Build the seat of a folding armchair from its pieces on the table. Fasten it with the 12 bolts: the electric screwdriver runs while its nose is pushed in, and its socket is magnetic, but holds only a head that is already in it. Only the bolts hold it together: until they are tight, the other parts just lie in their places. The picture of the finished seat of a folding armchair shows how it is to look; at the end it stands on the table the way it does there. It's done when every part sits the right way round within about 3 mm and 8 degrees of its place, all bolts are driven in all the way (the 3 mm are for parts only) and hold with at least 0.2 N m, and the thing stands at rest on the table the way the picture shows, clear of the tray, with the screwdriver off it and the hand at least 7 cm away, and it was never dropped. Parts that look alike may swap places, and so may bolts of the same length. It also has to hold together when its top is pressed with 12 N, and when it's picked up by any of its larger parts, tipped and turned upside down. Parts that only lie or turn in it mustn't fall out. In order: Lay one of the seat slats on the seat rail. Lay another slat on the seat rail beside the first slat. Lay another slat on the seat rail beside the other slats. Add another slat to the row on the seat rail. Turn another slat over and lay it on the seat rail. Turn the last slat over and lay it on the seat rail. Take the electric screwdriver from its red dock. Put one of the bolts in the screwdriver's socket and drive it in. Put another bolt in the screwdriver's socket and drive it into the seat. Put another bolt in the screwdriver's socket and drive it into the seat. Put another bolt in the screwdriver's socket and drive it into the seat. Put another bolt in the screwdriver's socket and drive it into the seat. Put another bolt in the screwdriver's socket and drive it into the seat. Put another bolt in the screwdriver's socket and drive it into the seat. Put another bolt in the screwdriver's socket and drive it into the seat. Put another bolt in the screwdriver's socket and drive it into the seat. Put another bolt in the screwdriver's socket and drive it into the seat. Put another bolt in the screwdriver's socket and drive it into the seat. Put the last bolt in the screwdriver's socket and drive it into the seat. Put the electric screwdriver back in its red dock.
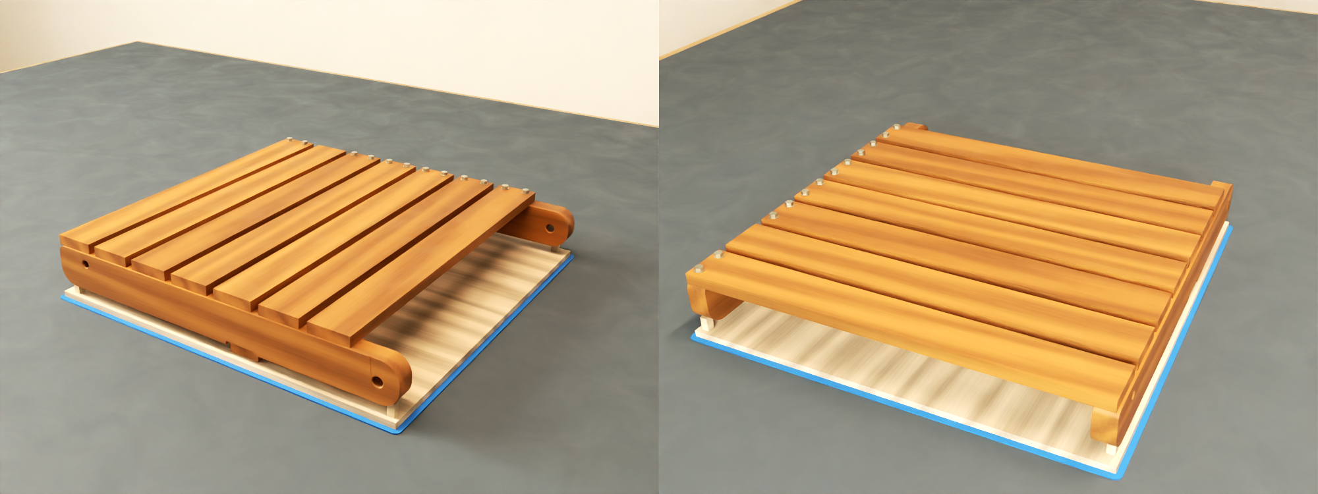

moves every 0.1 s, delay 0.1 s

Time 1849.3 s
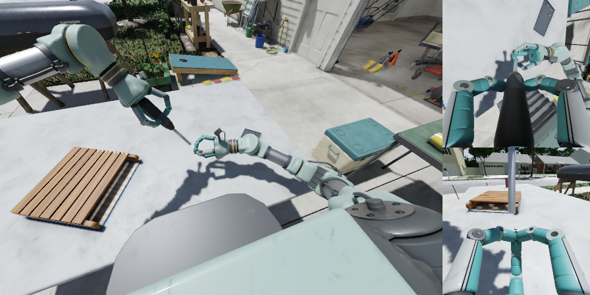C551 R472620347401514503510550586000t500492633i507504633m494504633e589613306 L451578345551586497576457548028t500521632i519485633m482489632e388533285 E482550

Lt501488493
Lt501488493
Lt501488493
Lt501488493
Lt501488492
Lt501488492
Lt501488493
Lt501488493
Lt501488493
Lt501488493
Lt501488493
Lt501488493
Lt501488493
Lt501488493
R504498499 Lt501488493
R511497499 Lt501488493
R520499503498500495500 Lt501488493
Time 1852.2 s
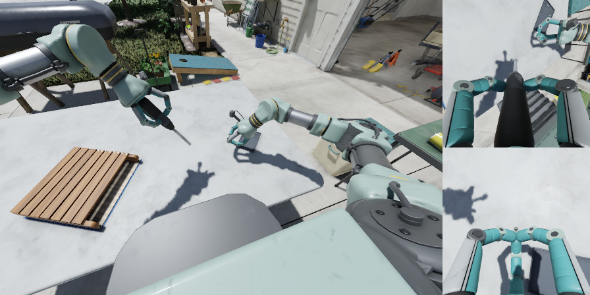C551 R512630368442582502562542566000t500492633i507504633m494504633e601577322 L451578345551586497576457548028t500521632i519485633m482489632e388533284 E482550

R537509520496508474500 Lt501488493
R537508520497508474500 Lt501488493
R537508519497509474500t500504497i494497495m507496495 Lt501488493
R534508517498508476500t500505497i493496495 Lt501488493
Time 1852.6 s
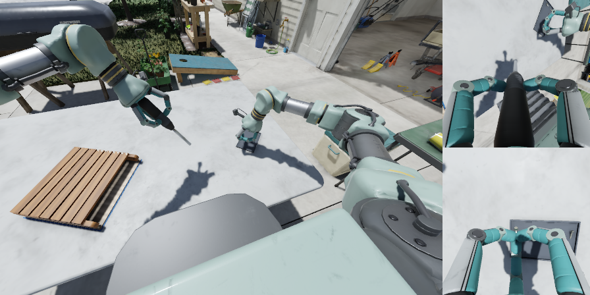C551 R528634376472596501579522557000t500492633i507504633m494504633e596570328 L451578345551586497576457548028t500521632i519485633m482489632e388533284 E482550

R528510514499507480500t500506496i492496494m508495494 Lt501488492
R519512509500504487500t500505497i493496495m507496495 Lt501488492
R510514503500502493500t500504497i495497496m506497496 Lt501488493
R503513499 Lt501488493
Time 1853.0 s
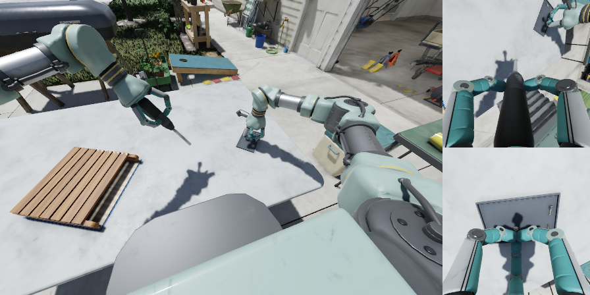C551 R540639382498600500588501548000t500492633i507504633m494504633e590567332 L451578345551586497576457548028t500521632i519485633m482489632e388533284 E482550

R500511498 Lt501488493
R499508499i494496495m507496495 Lt501488493
R499506499t500505497i493496495 Lt501488493
R500503499t500506496i492496494m508495494 Lt501488493
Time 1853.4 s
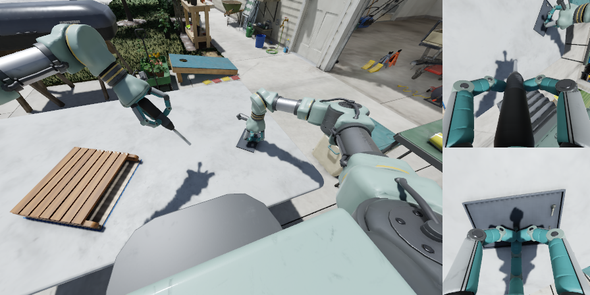C551 R541644382501600500588499548000t500492633i507504633m494504633e588569332 L451578345551586497576457548028t500521632i519485633m482489632e388533284 E482550

R500501499t500504497i495497496m506497496 Lt501488493
Lt501488493
Lt501488493
Ri494497496m506496496 Lt501488493
